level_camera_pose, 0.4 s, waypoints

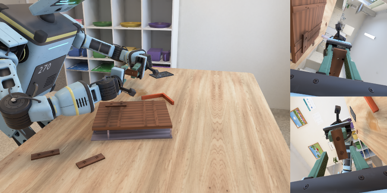R -96 330 1083, 25 0 97, -18 98 5, 54. L -54 340 1133, -26 1 -97, 18 -98 -6, 29. Base. Camera 1286, 0 38 93, 100 1 0
R476583521525500597482598505054 L486585533474501403518402494029 B500500500

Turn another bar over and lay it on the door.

R476583523525500597482598505046 L486585533474501403517402494000
